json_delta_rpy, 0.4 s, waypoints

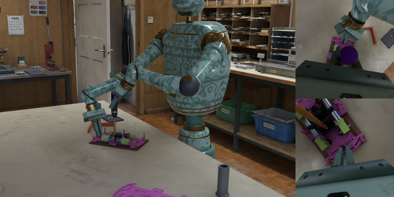R 557 -59 33, -10 36 -93, 97 25 0, 10. L 504 4 189, 35 -43 -83, -77 -64 1, 31. Base. Camera 1201 1593 626, -48 -85 -23, -87 49 1

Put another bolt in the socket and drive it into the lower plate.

{"right": {"position": {"x": -0.4, "y": -0.2, "z": -4.9}}, "left": {"position": {"x": -0.7, "y": -1.0, "z": -5.7}, "rotation": {"roll": 0.0, "pitch": 0.1, "yaw": 0.0}, "grip": 0.20}, "base": {"forward": 0.1, "left": 0.2, "turn_left": 0.0}}
